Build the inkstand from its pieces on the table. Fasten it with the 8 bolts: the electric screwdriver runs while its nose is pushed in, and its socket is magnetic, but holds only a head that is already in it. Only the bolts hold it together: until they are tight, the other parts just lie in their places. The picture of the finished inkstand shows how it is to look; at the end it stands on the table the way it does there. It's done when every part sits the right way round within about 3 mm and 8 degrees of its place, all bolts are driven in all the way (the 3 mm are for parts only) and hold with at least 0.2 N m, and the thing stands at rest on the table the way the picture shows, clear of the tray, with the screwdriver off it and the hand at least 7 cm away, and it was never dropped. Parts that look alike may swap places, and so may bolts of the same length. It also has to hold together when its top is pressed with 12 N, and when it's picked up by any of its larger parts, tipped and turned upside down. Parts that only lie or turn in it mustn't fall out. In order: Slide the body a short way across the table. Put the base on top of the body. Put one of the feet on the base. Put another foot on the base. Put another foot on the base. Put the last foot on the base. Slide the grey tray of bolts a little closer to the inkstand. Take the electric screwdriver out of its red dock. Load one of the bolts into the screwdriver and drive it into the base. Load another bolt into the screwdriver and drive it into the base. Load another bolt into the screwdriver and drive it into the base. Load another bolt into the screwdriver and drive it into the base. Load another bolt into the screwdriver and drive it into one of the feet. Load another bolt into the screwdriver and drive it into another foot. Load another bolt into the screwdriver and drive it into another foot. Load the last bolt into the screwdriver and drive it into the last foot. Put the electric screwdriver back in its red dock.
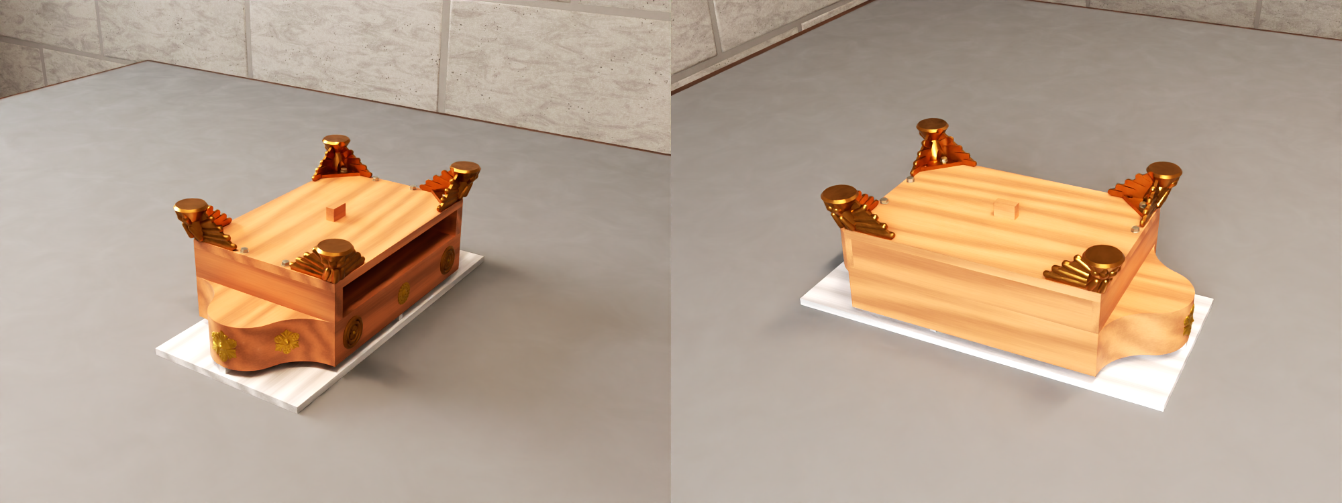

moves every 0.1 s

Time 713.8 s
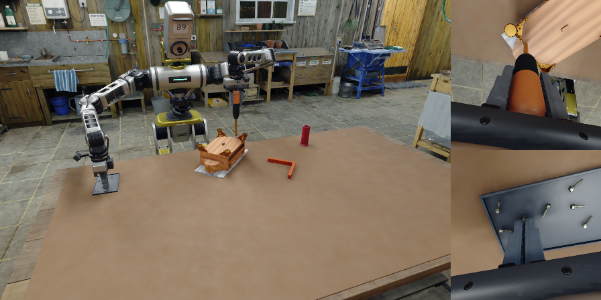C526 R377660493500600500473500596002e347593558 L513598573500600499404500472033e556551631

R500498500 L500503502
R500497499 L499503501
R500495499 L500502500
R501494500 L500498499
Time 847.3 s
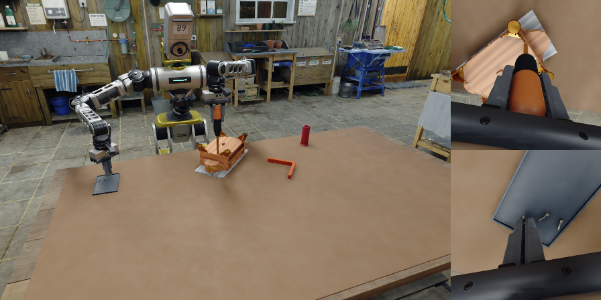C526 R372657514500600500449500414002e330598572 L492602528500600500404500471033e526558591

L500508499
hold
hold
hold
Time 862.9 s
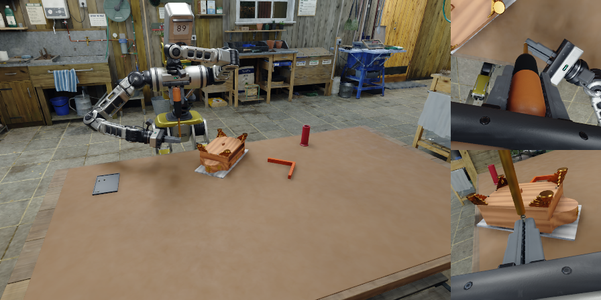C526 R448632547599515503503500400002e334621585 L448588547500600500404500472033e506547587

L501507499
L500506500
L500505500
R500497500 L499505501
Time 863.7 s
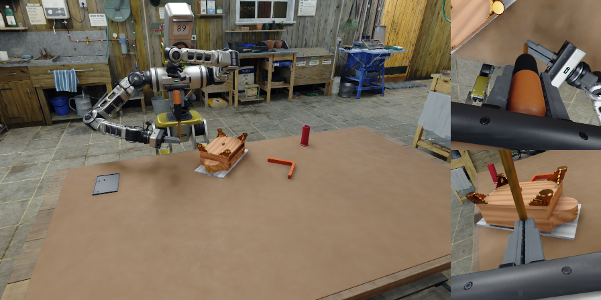C526 R448632547599516502503500400002e333621585 L448591546500600500404500471033e506548587

hold
hold
hold
L499501501
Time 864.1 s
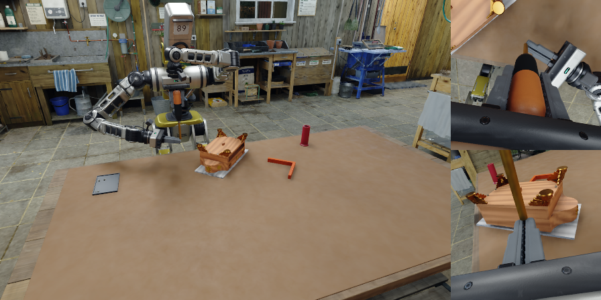C526 R448632547599516502503500400002e333621585 L448591546500600500404500471033e507548587

L499499500
L500498500
L500497500
hold
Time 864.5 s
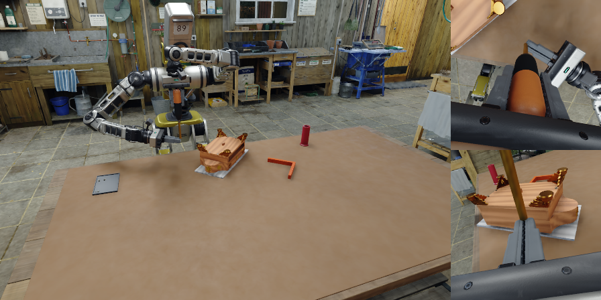C526 R448632547599515503503499400002e334621585 L448589546500600500404500472033e506548587

hold
hold
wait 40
R500500500500500500514
R500500500500500500505
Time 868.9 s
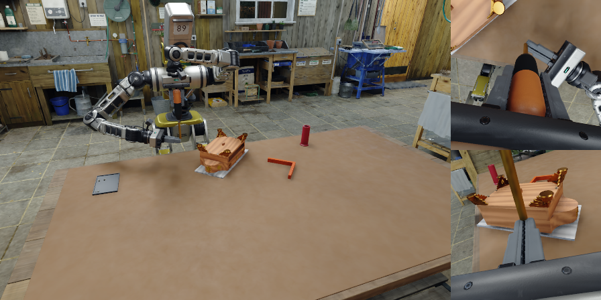C526 R448632547599515503503500400009e334621586 L448590546500600500404500472033e506548587

hold
R500500500500500500504
R500500500500500500506
R499500500
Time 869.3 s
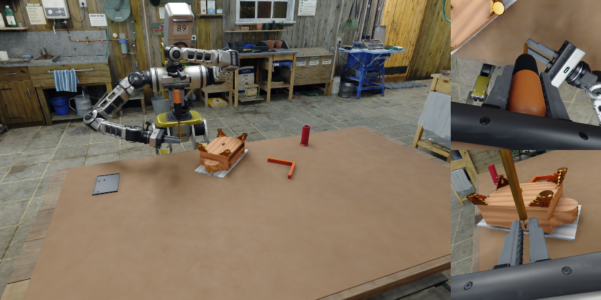C526 R448632547599515503503500400009e334621586 L448590546500600500404500472033e506548587

R495499499 L500498500
R490500499501500501500 L499496500
R483502497503501503500 L501493500
R476504493507502507500 L507490499
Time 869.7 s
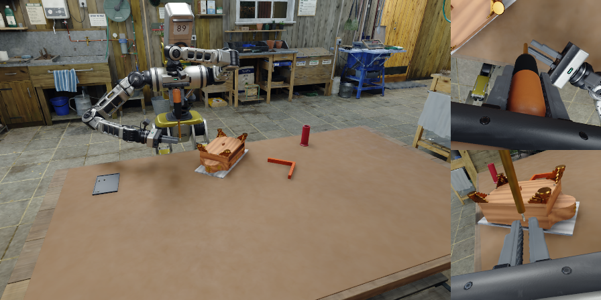C526 R444632546599517502502502400009e331619587 L448588546500600500404500472033e506547587

R469506489512504512500 L516489496
R464508485517506517500 L527490493
R460511482521509521500 L537492490
R456512478523512524500 L543495489
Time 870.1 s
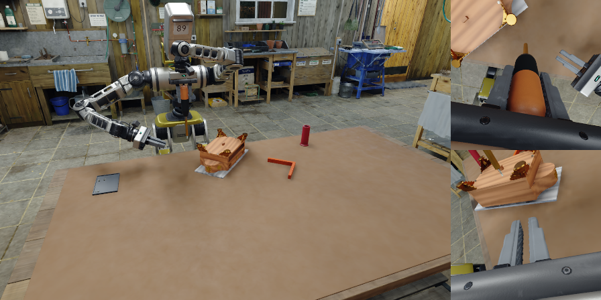C526 R429635540592539501490525404009e323604585 L459585543500600500404500472033e512547589

R454513476524514526505 L541499489
R453514477523517527500 L534503491
R454515477522520527496 L524508494
R454514475520522527500 L514514498
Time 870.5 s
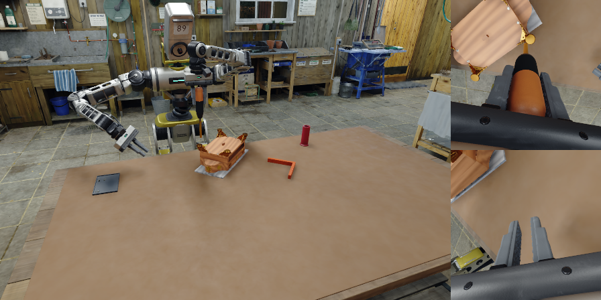C526 R411641531574568499459543420014e321594583 L472586540500600500404500471033e520549592

R455513474517523527500 L506516500
R455512475515525527500 L503513500
R456511477512527526500 L501507500
R455510478510527526500
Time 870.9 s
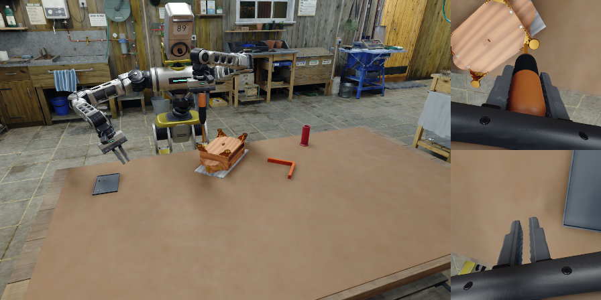C526 R389646519537593498416533458010e324593578 L475592539500600500404500472033e523552592

R457510480507526524504
R462509483505523521500
R470507486503518517497
R480504490501512512500
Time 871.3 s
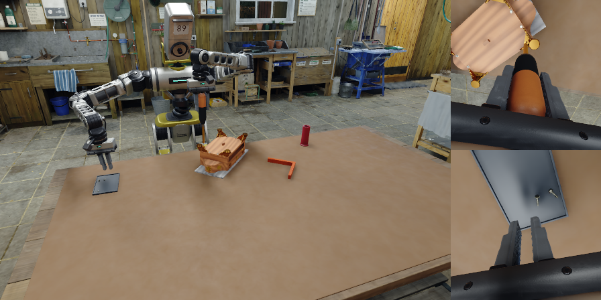C526 R372650512506600499401506491012e329594572 L475592539500600500404500472033e523552592

R489502494500507507500
R496501497500503503500
hold
hold
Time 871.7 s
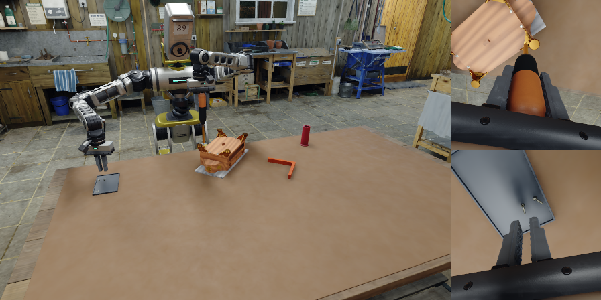C526 R369650510500600500400500498012e330594571 L475592539500600500404500472033e523552592

hold
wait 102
R500501500500500500503
R500505500 L500500500
R500511500500500500494 L499502500
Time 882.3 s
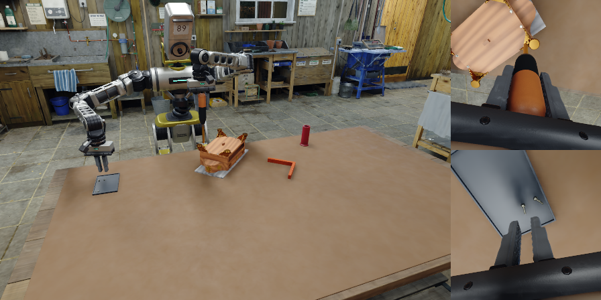C526 R369651510500600500400500498015e330595571 L475592539500600500404500472033e523552592

R500517500 L499504500
R501520500 L498505500
R501517500 L499505500
R501511500 L499505500
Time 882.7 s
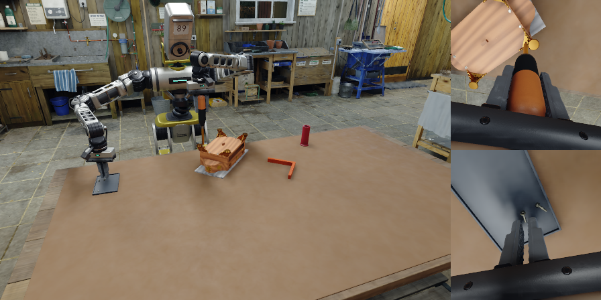C526 R369659510500600500400500498008e331597571 L475595539500600500404500472033e523553591

R500506500 L500505500
R500503500 L500504500
L500503500
R500500500500500500492 L499502500
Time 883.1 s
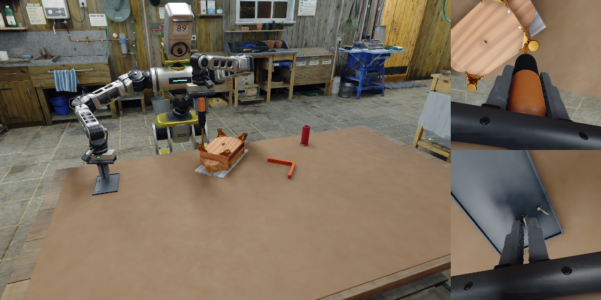C526 R369661510500600500400500498008e331598571 L475597539500600500404500472033e524554591

L499502501
L499502501
L500502500
L500501499
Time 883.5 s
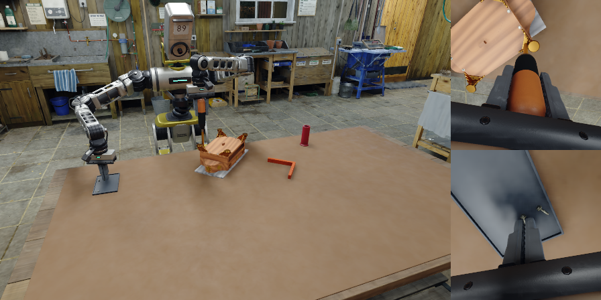C526 R369661510500600500400500498002e331598571 L474598539500600500404500472033e524555591

L501500499
L501499499
R500498500 L502499500
R499496500 L501499501
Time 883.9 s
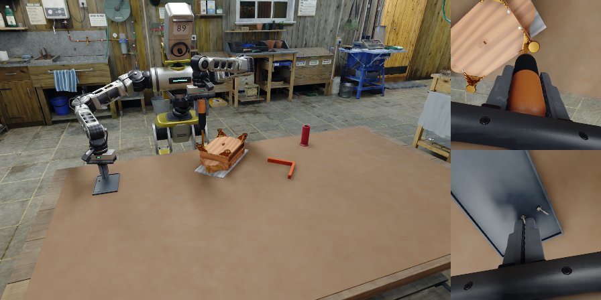C526 R369660510500600500400500498002e331598571 L475599539500600500404500472033e524555591

R499494500 L500499502
R499494500 L499499502
R500495499 L499499500
R500496499 L500499499
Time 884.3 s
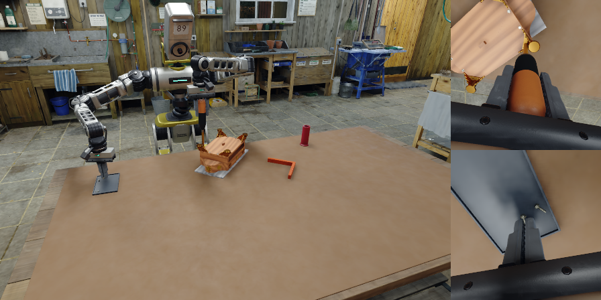C526 R369658510500600499400500498002e331597571 L475599539500600500404500472033e524555591

hold
hold
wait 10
L500500500
L500503500
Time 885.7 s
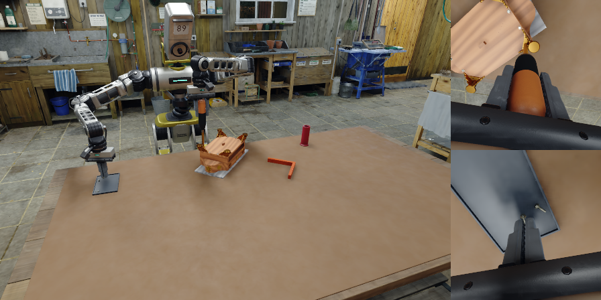C526 R369658510500600500400500498002e331597571 L475599539500600500404500472033e524555591

L500506500
L500508500
hold
L500506500
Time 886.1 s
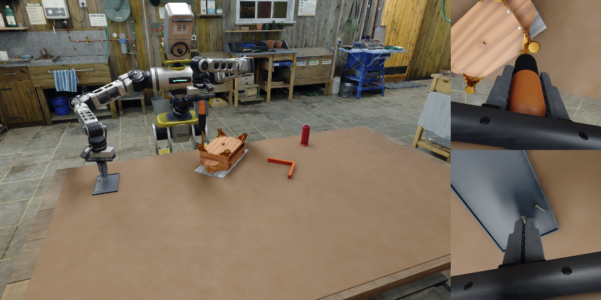C526 R369657510500600499400500498002e331597571 L475600539500600500404500471033e524556591

hold
L500506500
hold
L500507500
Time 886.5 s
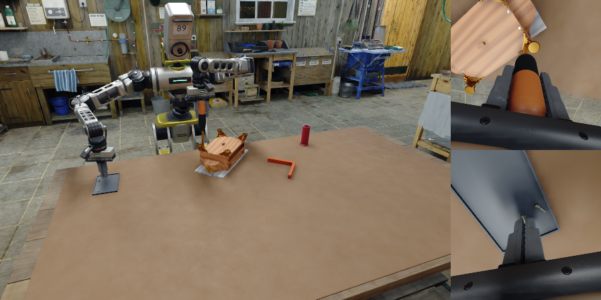C526 R369658510500600500400500498002e331597571 L475600539500600500404500471033e524556591

hold
hold
hold
hold
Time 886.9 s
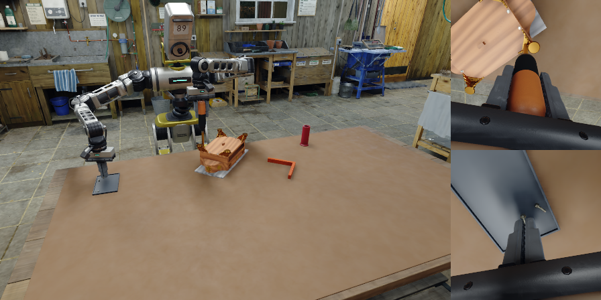C526 R369657510500600499400500498002e331597571 L475600539500600500404500471033e524556591

L501507500
hold
L500507500
hold
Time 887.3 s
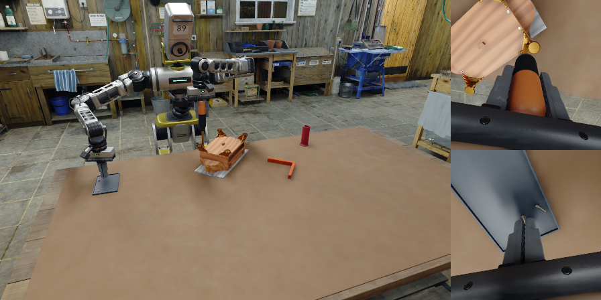C526 R369657510500600499400500498002e331597571 L475600539500600499404500471033e525556591

L500507500
hold
hold
L500507499
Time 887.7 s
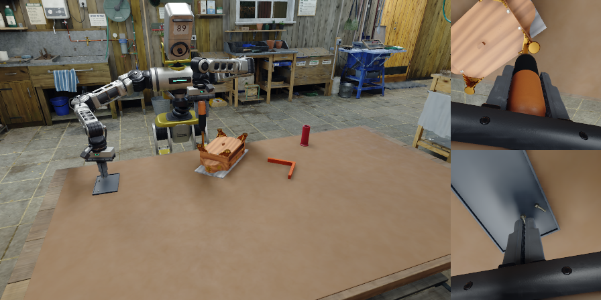C526 R369657510500600499400500498002e331597571 L475600539500600499404500471033e525556591

hold
L500507500
hold
L501508500
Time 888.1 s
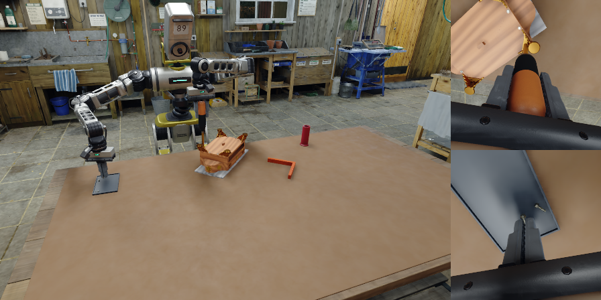C526 R369657510500600499400500498002e331597571 L475601539500600499404500471033e524556591

hold
L500507500
hold
hold
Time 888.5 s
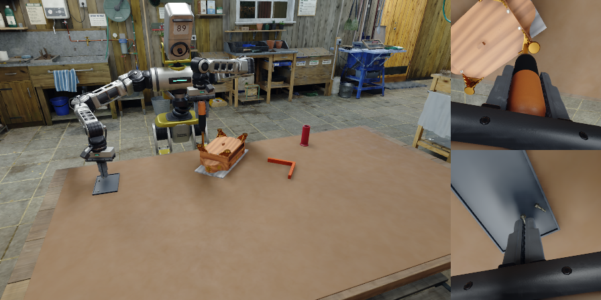C526 R369657510500600499400500498002e331597571 L475601539500600499404500471033e525556591

L500507500
hold
hold
L500508499
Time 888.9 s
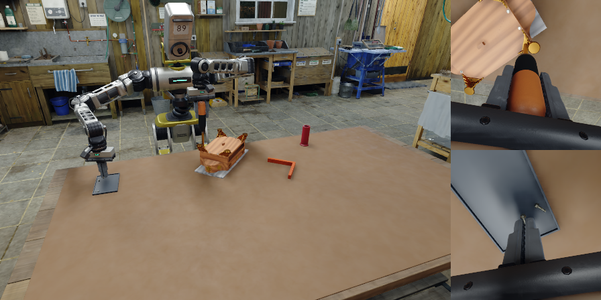C526 R369657510500600499400500498002e331597571 L475601539500600499404500471033e525556591

hold
hold
hold
hold
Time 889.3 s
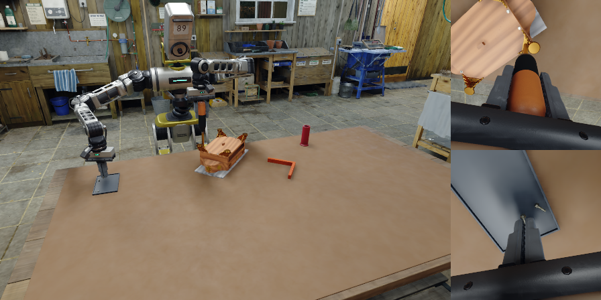C526 R369657510500600499400500498002e331597571 L475601539500600500404500471033e524556591

hold
hold
L500508500
hold
